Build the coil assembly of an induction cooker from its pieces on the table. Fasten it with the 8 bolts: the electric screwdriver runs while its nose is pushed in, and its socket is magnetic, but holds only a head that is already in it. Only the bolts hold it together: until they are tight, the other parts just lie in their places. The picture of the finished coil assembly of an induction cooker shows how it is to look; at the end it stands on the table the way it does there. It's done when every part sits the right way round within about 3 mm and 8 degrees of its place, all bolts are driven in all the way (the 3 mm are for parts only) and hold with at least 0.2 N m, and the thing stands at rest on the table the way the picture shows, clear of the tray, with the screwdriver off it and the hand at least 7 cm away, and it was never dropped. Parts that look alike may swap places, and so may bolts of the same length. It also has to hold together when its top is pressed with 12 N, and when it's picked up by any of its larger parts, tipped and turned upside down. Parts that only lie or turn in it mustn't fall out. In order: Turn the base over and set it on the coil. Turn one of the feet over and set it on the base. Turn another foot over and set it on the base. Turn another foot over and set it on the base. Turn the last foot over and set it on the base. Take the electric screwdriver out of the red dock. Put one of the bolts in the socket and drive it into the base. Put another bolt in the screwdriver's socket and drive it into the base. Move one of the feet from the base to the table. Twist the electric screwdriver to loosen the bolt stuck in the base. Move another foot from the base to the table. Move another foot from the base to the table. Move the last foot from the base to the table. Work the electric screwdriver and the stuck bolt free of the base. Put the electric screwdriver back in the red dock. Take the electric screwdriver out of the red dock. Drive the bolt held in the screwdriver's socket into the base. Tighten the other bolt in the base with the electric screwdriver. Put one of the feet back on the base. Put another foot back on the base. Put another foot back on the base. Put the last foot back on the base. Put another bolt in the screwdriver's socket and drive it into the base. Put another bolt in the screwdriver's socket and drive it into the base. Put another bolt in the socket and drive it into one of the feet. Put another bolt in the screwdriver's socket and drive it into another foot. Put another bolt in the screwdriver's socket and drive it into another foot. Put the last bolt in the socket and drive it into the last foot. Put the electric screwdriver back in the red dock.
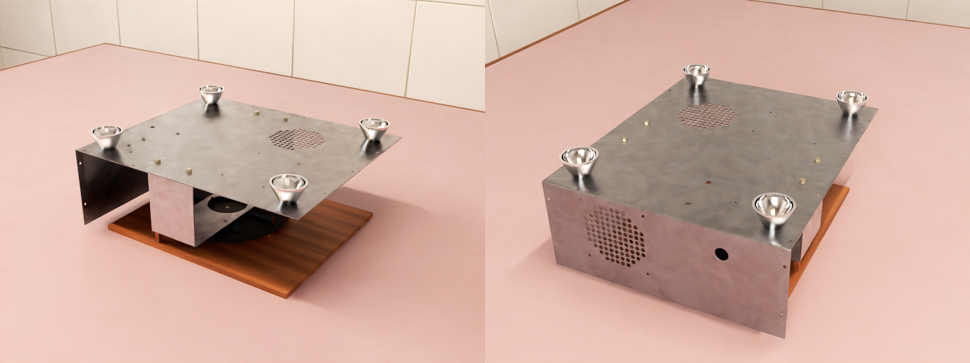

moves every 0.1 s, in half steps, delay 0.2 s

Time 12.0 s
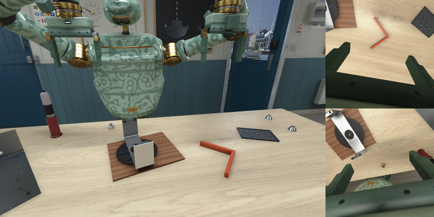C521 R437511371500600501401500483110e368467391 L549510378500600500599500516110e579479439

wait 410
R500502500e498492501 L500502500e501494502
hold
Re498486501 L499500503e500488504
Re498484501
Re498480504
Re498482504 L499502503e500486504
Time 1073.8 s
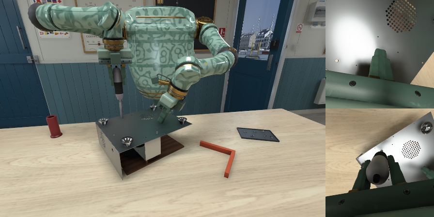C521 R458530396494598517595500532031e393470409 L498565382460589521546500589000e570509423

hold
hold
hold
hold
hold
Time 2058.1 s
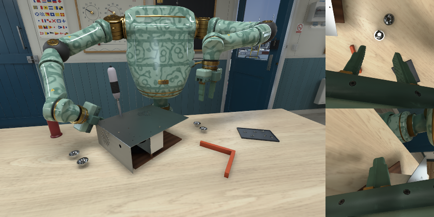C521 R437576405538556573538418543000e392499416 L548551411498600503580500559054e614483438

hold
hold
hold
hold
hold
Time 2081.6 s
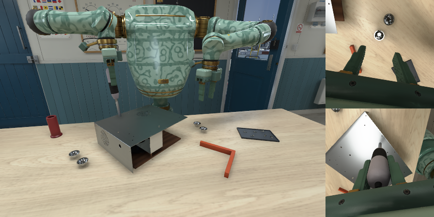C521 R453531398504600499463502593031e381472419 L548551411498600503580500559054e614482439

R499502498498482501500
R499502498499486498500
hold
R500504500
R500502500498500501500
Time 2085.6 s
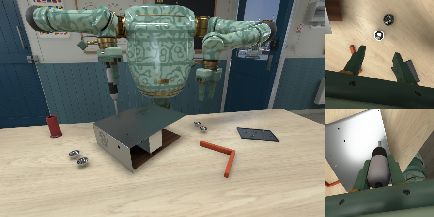C521 R453531397501600499429502570032e383470418 L549551411498600503580500559054e614482439

hold
hold
hold
hold
hold
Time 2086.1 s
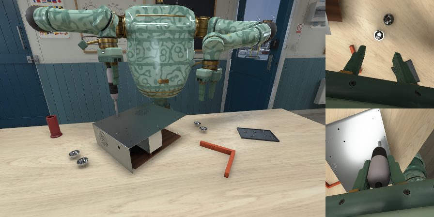C521 R453531397501600499430502571032e383470418 L549551411498600503580500559054e614482439

hold
hold
hold
hold
hold
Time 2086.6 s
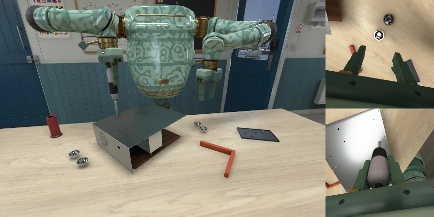C521 R453531397501600498430502571032e383470418 L548551411498600503580500559054e614482439

hold
hold
hold
hold
hold
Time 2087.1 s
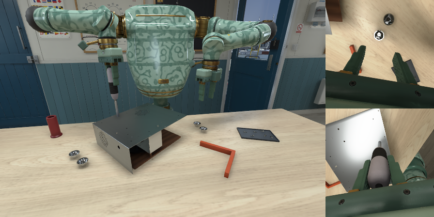C521 R453531397502600499430502571031e383470418 L548551411498600503580500559054e614482439

hold
hold
hold
hold
hold
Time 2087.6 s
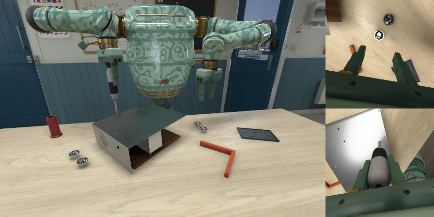C521 R453531397501600499430502571031e383470418 L549551411498600503580500559054e614482439

hold
hold
hold
hold
hold
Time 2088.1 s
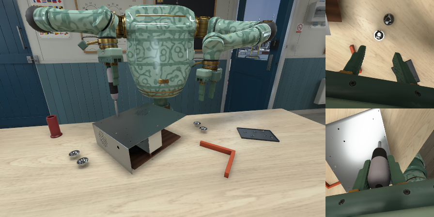C521 R453531397502600499430502571031e383470418 L549551411498600503580500559054e614482439

hold
hold
hold
hold
R500506500502500496490
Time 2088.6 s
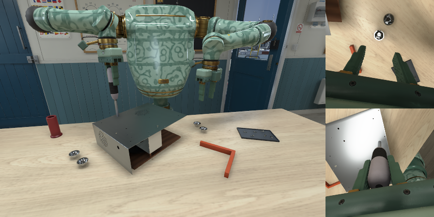C521 R453531397502600499430502571030e383470418 L549551411498600503580500559054e614482439

R500506500502500496490
R498504501504500495490
hold
hold
R500508500
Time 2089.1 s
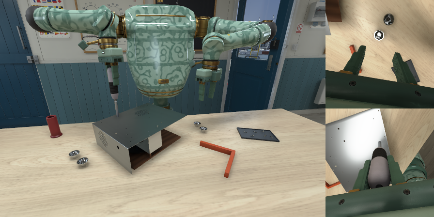C521 R453531397501600498430502571031e383470418 L548551411498600503580500559054e614482439

R500506500
hold
R498508501
R498504501
R501502502502500496500
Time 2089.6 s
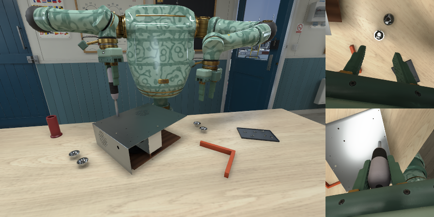C521 R453531397501600499430502571031e383470418 L549551411498600503580500559054e614482439

R501500502501500497500
R501500502501500497500
R501500502501500497500
R501500502502500499500
R500500500
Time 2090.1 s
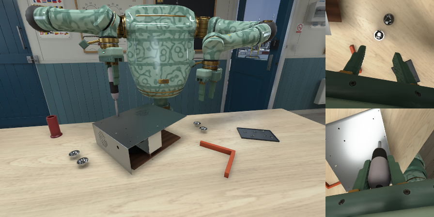C521 R453530397500600497430502571031e383470417 L548551411498600503580500559054e614482439

hold
R500500500501500497500
hold
hold
hold
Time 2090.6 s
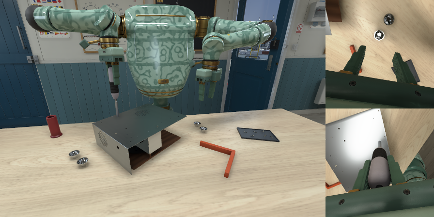C521 R453530397500600498430502571031e384470417 L548551411498600503580500559054e614482439

hold
hold
hold
hold
hold
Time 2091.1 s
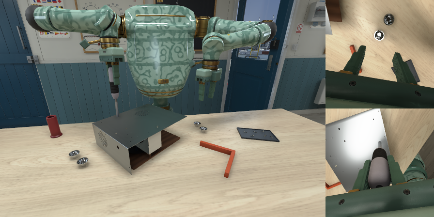C521 R453530397500600497430502571031e384470417 L548551411498600503580500559054e614482439

R503500501501500497500
R503498501
hold
hold
R501500502501500497490
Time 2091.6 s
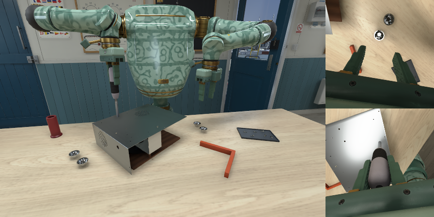C521 R454530397499600497430501571031e384470416 L548551411498600503580500559054e614482439

R501500502501500497490
R502498499501500497490
hold
hold
hold
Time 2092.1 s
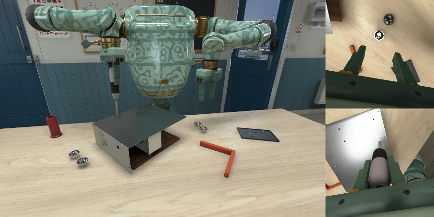C521 R454530398498600497430501571030e385470416 L548551411498600503580500559054e614482439

hold
hold
hold
hold
hold
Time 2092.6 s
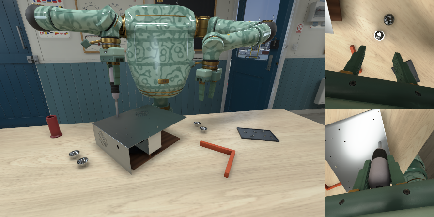C521 R454531397498600497430501571031e385470416 L548551411498600503580500559054e614482439

hold
hold
hold
hold
hold
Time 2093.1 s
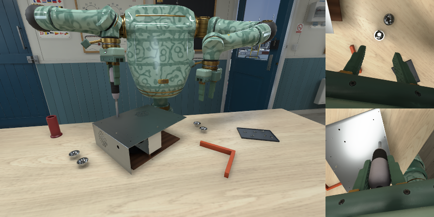C521 R454531398498600496430501571031e385470416 L548551411498600503580500559054e614482439

R503500501500500496500
R501500502
R501500502501500497500
R501498502499500498500
hold
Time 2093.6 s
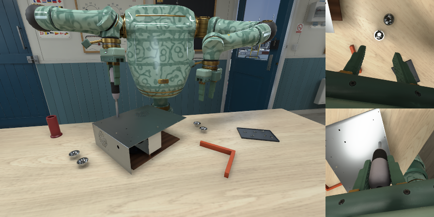C521 R454531398497600495430501571031e385470416 L548551411498600503580500559054e614482439

hold
hold
hold
hold
hold
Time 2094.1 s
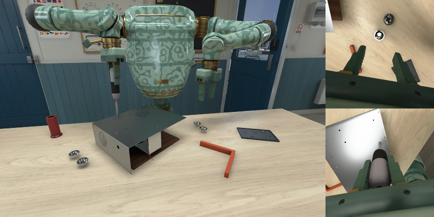C521 R454531398497600495430501571031e385470416 L548551411498600503580500559054e614482439

hold
hold
hold
hold
R501500502501500497500
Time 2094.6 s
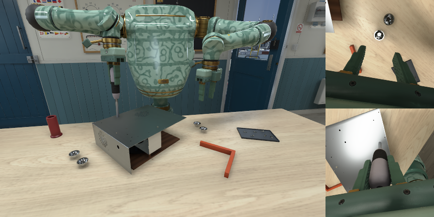C521 R454531398497600495430501571031e385469416 L548551411498600503580500559054e614482439

hold
R501498502500500500500
hold
R501498502
R501498502497500499500
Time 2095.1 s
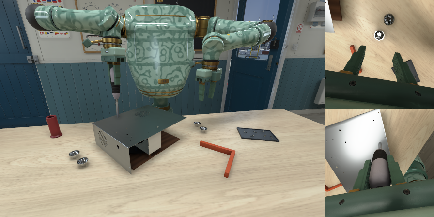C521 R454530398496600495430501571031e385469415 L548551411498600503580500559054e614482439

hold
hold
hold
hold
hold
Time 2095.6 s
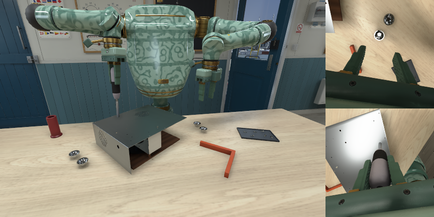C521 R454530398496600494430502571031e385469415 L548551411498600503580500559054e614482439

hold
hold
hold
hold
hold
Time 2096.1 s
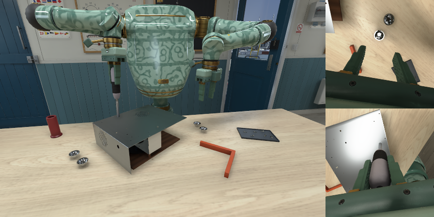C521 R454530398496600494430501571031e385469415 L548551411498600503580500559054e614482439

hold
hold
hold
hold
hold
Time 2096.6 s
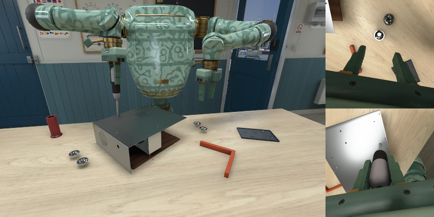C521 R454530398495600494430501571031e386469415 L548551411498600503580500559054e614482439

hold
hold
hold
hold
hold
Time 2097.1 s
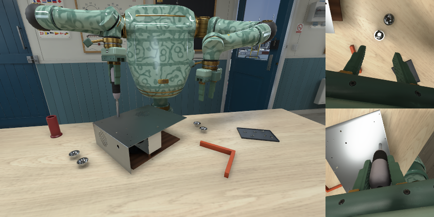C521 R454530398495600494430501571031e386469415 L548551411498600503580500559054e614482439

hold
hold
hold
hold
hold
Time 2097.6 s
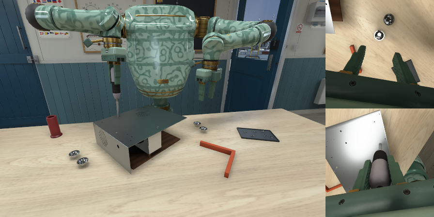C521 R454530398495600494430501571030e386469415 L548551411498600503580500559054e614482439

hold
hold
hold
hold
hold
